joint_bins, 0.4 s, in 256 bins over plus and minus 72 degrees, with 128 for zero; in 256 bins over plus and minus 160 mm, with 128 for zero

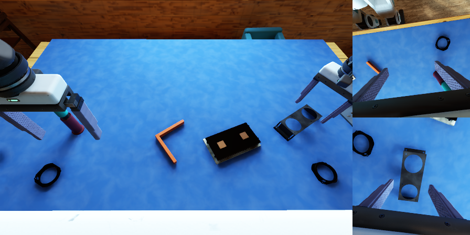R joints 72 57 -83 58 -94 78 -120, 521 -506 95, 0 0 -100, 86 51 0, 97. L joints 100 67 -94 130 -84 91 -117, 340 259 243, -1 0 -100, 0 100 0, 128. Torso joints 408. Base. Head 0 56. Camera 141 0 604, 56 0 -83, 0 -100 0

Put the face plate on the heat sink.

128 128 128 128 128 128 128 184 128 128 128 128 128 128 128 255 128 128 128 128 128 128
